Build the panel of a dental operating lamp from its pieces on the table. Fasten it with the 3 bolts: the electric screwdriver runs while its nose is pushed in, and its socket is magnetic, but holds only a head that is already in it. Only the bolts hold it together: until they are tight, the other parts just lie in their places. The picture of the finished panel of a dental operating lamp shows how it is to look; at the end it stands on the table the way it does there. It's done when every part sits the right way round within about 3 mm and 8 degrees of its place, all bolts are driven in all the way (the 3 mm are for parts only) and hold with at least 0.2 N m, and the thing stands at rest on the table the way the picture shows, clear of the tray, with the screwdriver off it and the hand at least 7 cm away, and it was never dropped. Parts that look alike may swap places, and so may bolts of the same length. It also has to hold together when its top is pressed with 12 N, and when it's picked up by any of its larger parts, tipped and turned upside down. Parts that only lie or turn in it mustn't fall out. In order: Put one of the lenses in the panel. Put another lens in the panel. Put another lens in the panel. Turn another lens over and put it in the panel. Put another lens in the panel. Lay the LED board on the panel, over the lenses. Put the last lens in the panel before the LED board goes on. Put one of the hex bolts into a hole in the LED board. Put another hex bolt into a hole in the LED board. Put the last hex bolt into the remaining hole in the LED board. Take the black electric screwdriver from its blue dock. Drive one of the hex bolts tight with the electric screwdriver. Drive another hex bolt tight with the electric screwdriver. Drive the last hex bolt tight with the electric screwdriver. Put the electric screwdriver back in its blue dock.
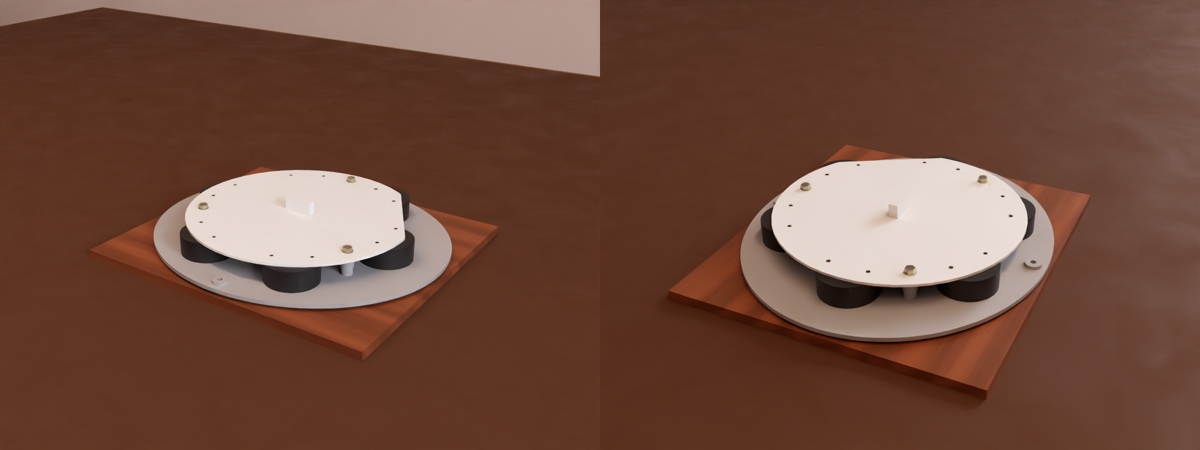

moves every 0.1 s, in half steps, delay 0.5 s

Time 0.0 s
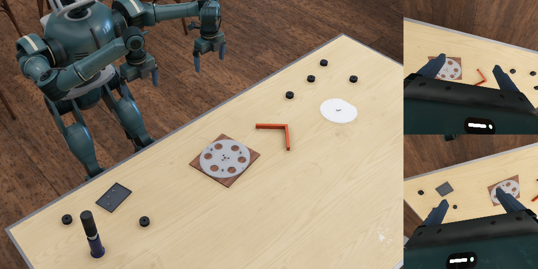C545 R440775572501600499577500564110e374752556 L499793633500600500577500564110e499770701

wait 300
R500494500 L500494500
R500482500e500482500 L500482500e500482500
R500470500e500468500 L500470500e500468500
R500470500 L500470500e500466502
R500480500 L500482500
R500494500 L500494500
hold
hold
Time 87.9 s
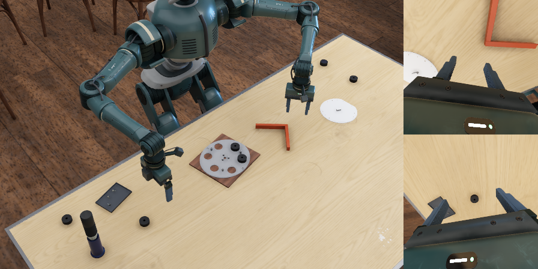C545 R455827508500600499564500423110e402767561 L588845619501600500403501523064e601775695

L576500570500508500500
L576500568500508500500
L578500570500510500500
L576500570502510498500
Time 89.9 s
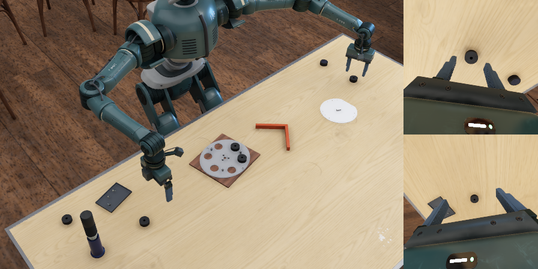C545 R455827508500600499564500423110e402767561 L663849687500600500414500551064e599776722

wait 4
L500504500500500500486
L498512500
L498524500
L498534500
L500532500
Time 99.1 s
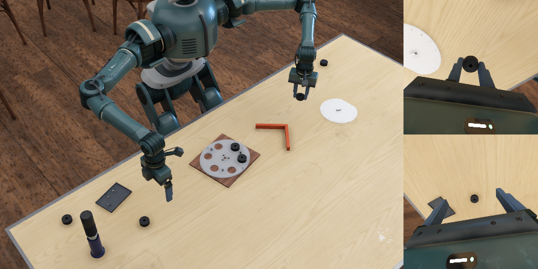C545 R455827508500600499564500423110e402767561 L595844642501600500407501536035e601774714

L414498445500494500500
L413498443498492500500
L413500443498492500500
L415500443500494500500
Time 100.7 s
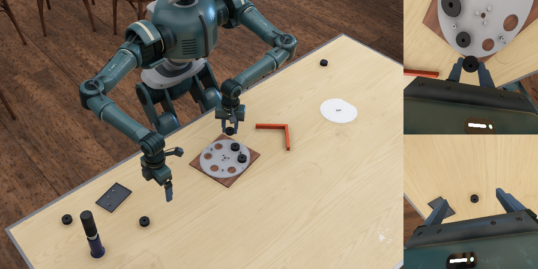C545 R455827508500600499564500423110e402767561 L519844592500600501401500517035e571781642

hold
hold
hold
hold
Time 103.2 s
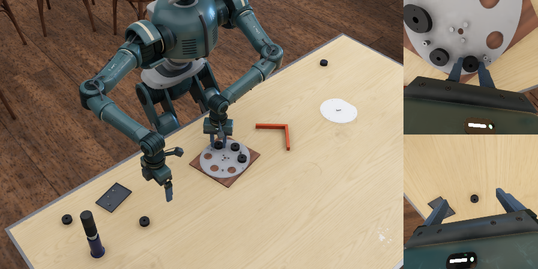C545 R455827508500600499564500423110e402767561 L507856584501600500401501514035e559787637

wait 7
L500504502500500500515
L500504502500500500507
hold
hold
hold
hold
hold
hold
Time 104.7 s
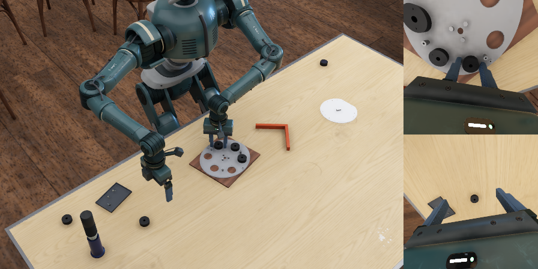C545 R455827508500600499564500423110e402767561 L507857585501600500401501514042e560788637

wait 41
L500498500
L500492500
L500484500
L502470502
L507458505
L520458518500498500500
L534464535
L550478551
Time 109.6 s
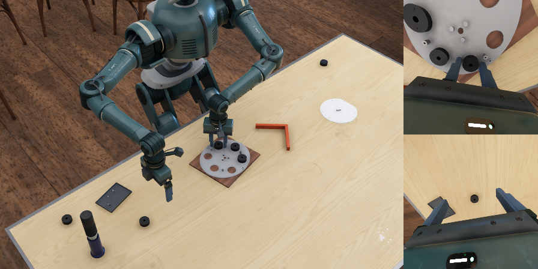C545 R455827508500600499564500423110e402767561 L507856585501600500401501514042e560787637

L561492562500498500522
L568498569
L570500573
L570500575502498500500
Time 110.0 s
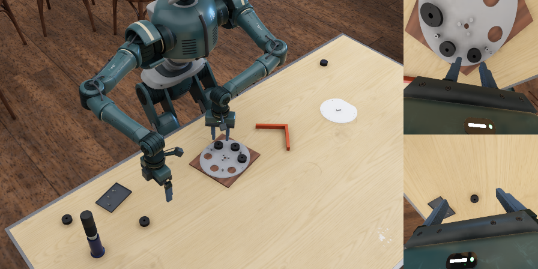C545 R455827508500600499564500423110e402767561 L511847588501600500401501513042e563783638

L570500575
L568500575502498500500e557486584
L568500575
L570500573502498500500
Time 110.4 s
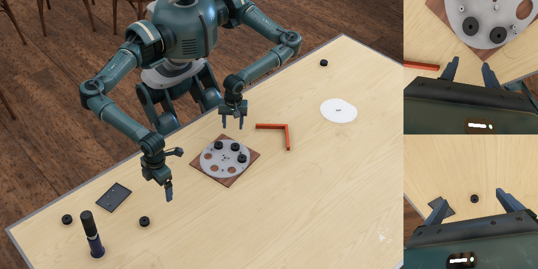C545 R455827508500600499564500423110e402767561 L522845599501600499401501512054e578781649

L570500573
L570500573500498500500
L570500571500498500500
L570500573502498500500
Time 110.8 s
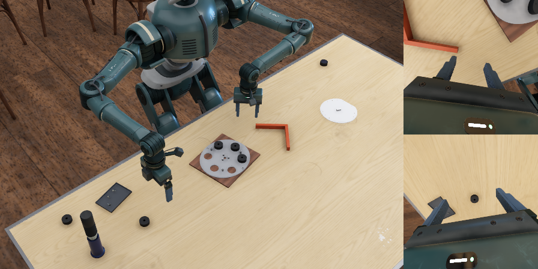C545 R455827508500600499564500423110e402767561 L539845618501600500401501511064e592779666

L568500573502498500500e504482608
L568498573
L568498573500498500500
L568498575500496500500
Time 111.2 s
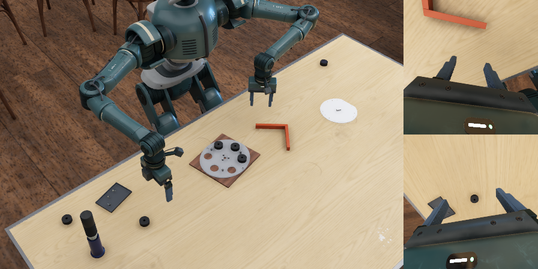C545 R455827508500600499564500423110e402767561 L554845634501600500400501510064e600777689

L568500573
L570500573
L568500573502498500500
L568500573
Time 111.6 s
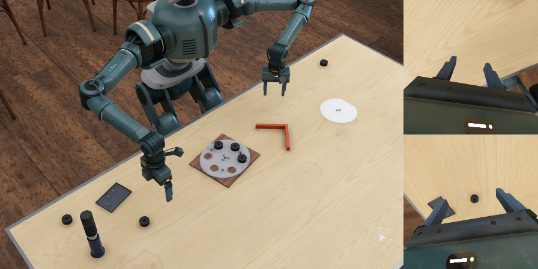C545 R455827508500600499564500423110e402767561 L570844650501600500400501508064e601774714

L572500573500498498500
L570500573500498498500
L568500573502498500500
L568500575502498500500e462500542
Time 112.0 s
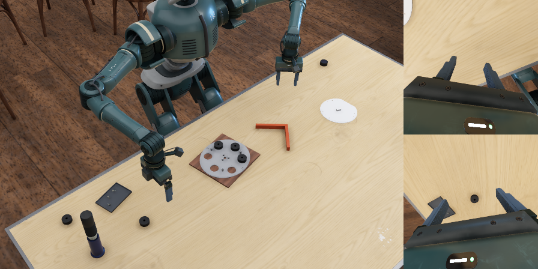C545 R455827508500600499564500423110e402767561 L583844664500600500400500507064e594772737

L568500575500498500500
L570498573500498500500
L572498573
L570500573500498500500e485502514
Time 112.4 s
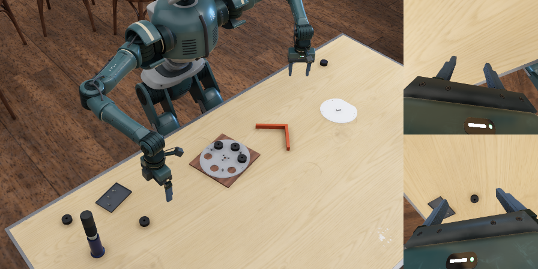C545 R455827508500600499564500423110e402767561 L598844680501600500400501505064e585770752

Re502494500 L568500573500496498500
L562504568
L555510559502498500500
L541518544
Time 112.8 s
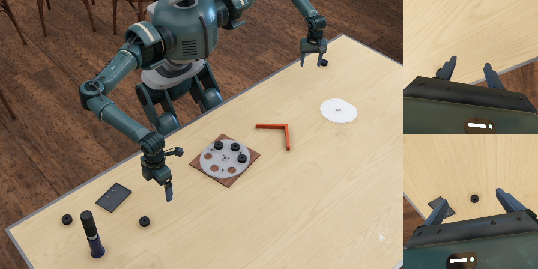C545 R455827508500600499564500423110e402768561 L615844698500600500400500503064e578769760

L527524527
L516524514
L504518504
L500510500
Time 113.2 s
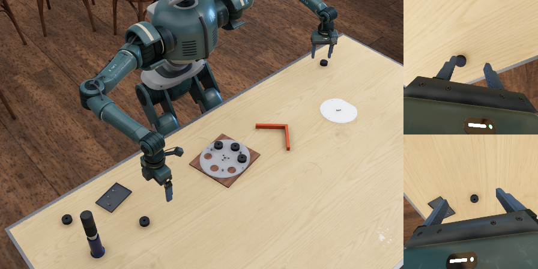C545 R455827508500600499564500423110e402767561 L630845714501600500400501502064e575769762

hold
hold
hold
hold
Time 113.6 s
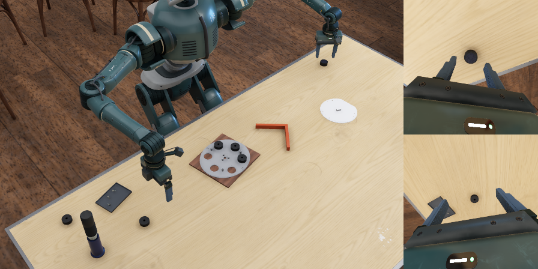C545 R455827508500600499564500423110e402767561 L635849719500600500400500501064e577769760

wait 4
L500500500500500500486
L500506500
L500516500
L500526498
L500534498
L500532500
L500522500
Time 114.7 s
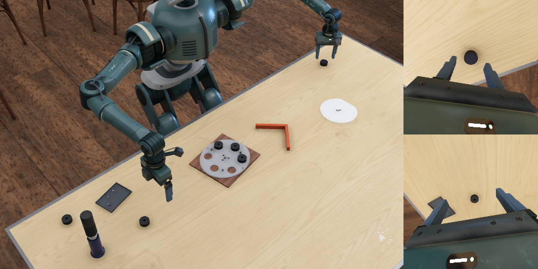C545 R455827508500600499564500423110e402767561 L635850719501600500400501501064e577769760

hold
L500502500
L500500500500500498460
L500500500500500500460
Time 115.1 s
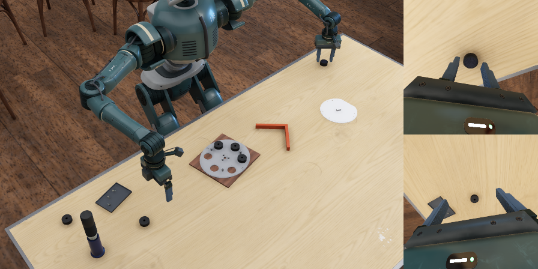C545 R455827508500600499564500423110e402767561 L635856718500600501400500501050e579770759

L500500500500500500460
L500500500500500500490
L500500500500500500490
L500500500500500500490
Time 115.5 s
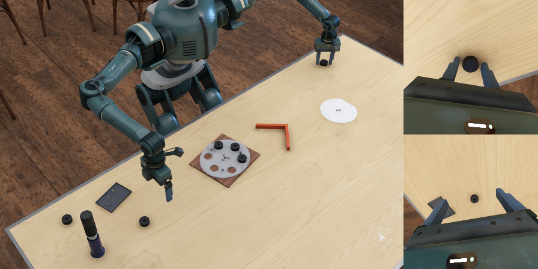C545 R455827508500600499564500423110e402767561 L635858719501600501400501501050e580770758

hold
hold
hold
hold
hold
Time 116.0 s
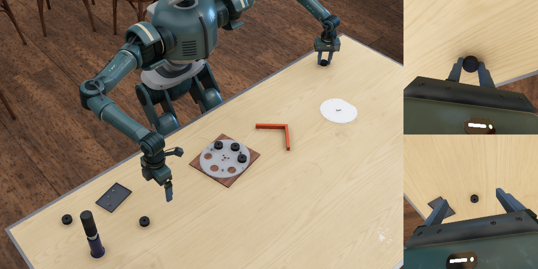C545 R455827508500600499564500423110e402767561 L635858719501600500400501501035e580770758

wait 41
R500500500500500500460
R507498505502500498460 L500494500
R517498512505498493460 L500484500
R533496525513496487461 L500468500
R548494537518494478500 L498454498
R563492548521492472500 L493448487496498504500
R572488555523492467500 L483448472493498509500
R576488556525492467500 L471458451491496513500
R574488554525492467500 L461470432488496515500
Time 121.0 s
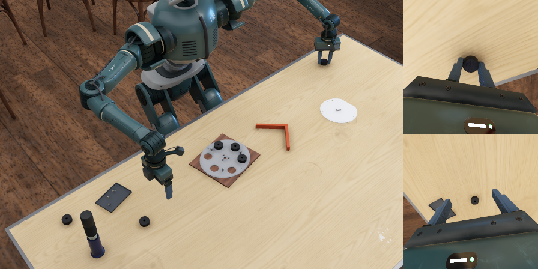C545 R457826509502600501564500423090e402767561 L635857719501600500400501501035e579770758

R574488552522492465500 L453478419484496520500
R574486554522492463500e508510497 L446482411482494524500
R572484557522492463500 L444482409482494524500e518510482
R574484556522492463500e512516495 L446480409482494524500
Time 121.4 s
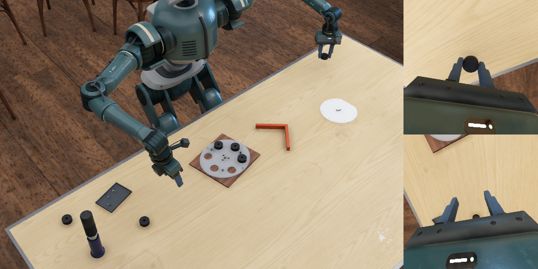C545 R470825519521596517568498427060e403769561 L633846715498600498400498500035e577769761

R574484554522494465500 L444480411482494524500
R574480552522494463500 L444478407482494524500
R570484555522494463500 L444482409482494524500
R572482553520496462500 L444482407483494526500
